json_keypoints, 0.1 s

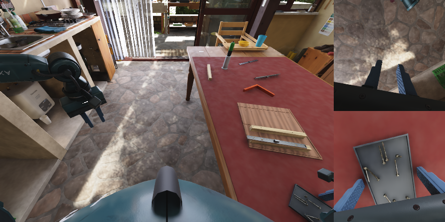R 171 -489 16, 2 -2 -100, 70 -72 3, 110. L 419 259 170, 0 0 -100, -64 77 0, 31. Base. Head 0 45. Camera 111 0 530, 71 0 -71, 0 -100 0
{"right": {"points": [168.9, -487.4, 135.8, 126.0, -442.9, 14.2, 216.5, -535.9, 17.5]}, "left": {"points": [419.9, 259.1, 289.9, 403.0, 278.4, 169.9, 435.8, 239.3, 169.8]}, "base": [0.0, 0.0, 0.000], "head": [0.000, 0.784]}

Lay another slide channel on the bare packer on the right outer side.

{"right": {"points": [168.9, -487.4, 138.8, 126.0, -442.9, 17.2, 216.5, -535.9, 20.5]}, "left": {"points": [418.9, 261.1, 288.9, 401.7, 280.1, 168.9, 435.1, 241.6, 168.8]}, "head": [0.003, 0.784]}
